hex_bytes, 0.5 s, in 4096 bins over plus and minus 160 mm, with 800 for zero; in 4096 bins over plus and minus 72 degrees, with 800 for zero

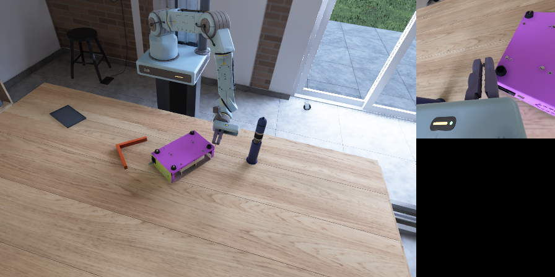R 82 720 751, -25 24 -94, -97 0 26, 6. Base. Camera 825, 5 69 73, 100 -7 0

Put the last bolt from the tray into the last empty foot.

7EE852805800800800FFF800800800
